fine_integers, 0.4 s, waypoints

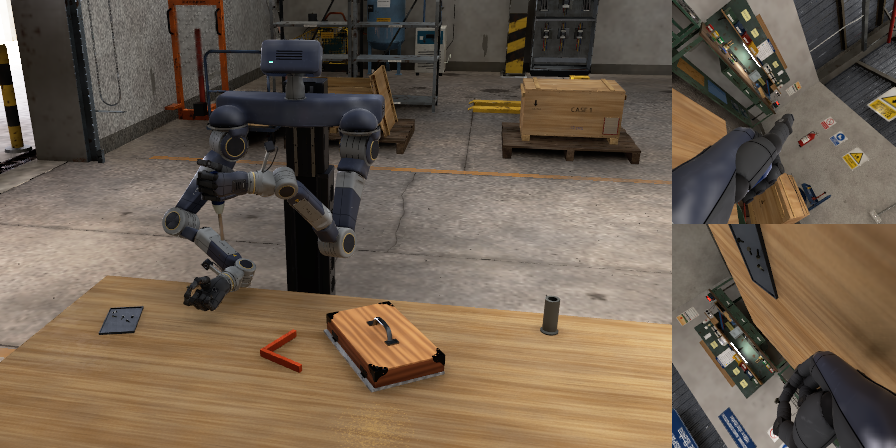R 544 -184 123, 78 -11 62, 54 -38 -75, 0, tips 17 39 106, 19 50 108, 6 45 63, -10 43 56, -22 42 51. L 480 -164 432, -17 -98 10, -99 17 -3, 0, tips 64 -96 79, 21 -40 76, 5 -38 76, -11 -36 74, -29 -46 76. Base. Camera 2122 531 946, -92 -18 -35, -19 98 -1
54421,-18447,12316,-8157,6870,-18537,0,1717,3925,10609,1930,5041,10755,642,4501,6279,-995,4254,5594,-2158,4169,5102,48010,-16407,43163,9974,-12214,11485,0,6449,-9563,7943,2141,-4022,7643,490,-3762,7559,-1092,-3560,7408,-2880,-4649,7603,0,0,0

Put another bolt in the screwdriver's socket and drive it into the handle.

53689,-14129,12621,-11708,2786,-18877,0,1760,4343,10340,1975,4733,10569,641,4459,6324,-1006,4278,5558,-2091,4088,5166,47977,-16373,43281,10011,-12261,11466,0,6429,-9577,7942,2148,-4176,7163,493,-3985,6877,-1098,-3690,6742,-2884,-4604,7434,-3,0,-2
